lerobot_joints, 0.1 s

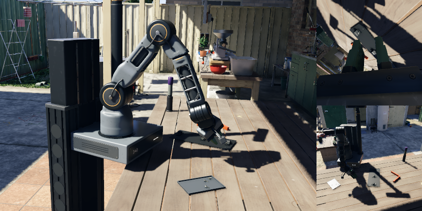R joints -12 29 128 90 38 -38, 431 199 101, 18 65 -74, -45 -61 -65, 24. Torso joints 473. Base. Camera 817 -1078 571, -45 86 -25, 88 47 3
{"j1.pos": -12.5, "j2.pos": 28.7, "j3.pos": 127.9, "j4.pos": 89.7, "j5.pos": 37.7, "j6.pos": -38.1, "grip.pos": 26, "t1.pos": 472.8, "forward.pos": 0.0, "left.pos": 0.0, "turn_left.pos": 0.0}

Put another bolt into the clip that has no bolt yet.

{"j1.pos": -6.9, "j2.pos": 29.6, "j3.pos": 130.0, "j4.pos": 98.3, "j5.pos": 40.7, "j6.pos": -33.7, "grip.pos": 26, "t1.pos": 472.8, "forward.pos": 0.0, "left.pos": 0.0, "turn_left.pos": 0.0}
